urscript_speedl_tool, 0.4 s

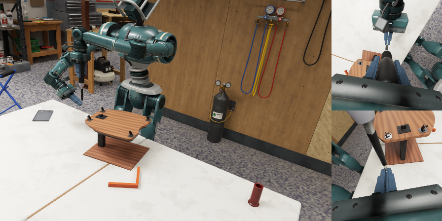R -423 615 1355, 80 56 -20, -24 0 -97, 2. L -408 443 1351, -1 100 -1, 37 1 93, 35. Base. Camera 808, 4 41 91, 100 -10 0

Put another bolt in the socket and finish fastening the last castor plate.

speedl(in_tool([0.001, -0.001, -0.002, 0.00, 0.00, 0.00]), a=5) # right
rq_move(255) # right
speedl(in_tool([0.000, 0.002, 0.025, 0.00, 0.00, 0.00]), a=5) # left
rq_move(208) # left
set_base([0.000, 0.000, 0.000])
